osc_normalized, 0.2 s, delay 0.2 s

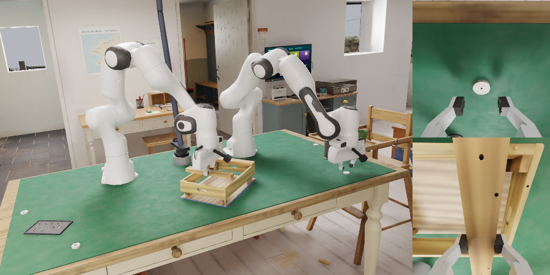R 478 -43 119, 0 0 -100, 59 -81 0, 34. L 595 618 39, 0 0 -100, 0 -100 0, 48. Camera 1746 -580 650, -89 37 -27, 40 91 -6

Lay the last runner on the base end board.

[0.053, -0.083, -0.014, 0.000, 0.000, 0.000, 1.00, -0.002, 0.001, -0.002, 0.000, 0.000, 0.000, -0.20]
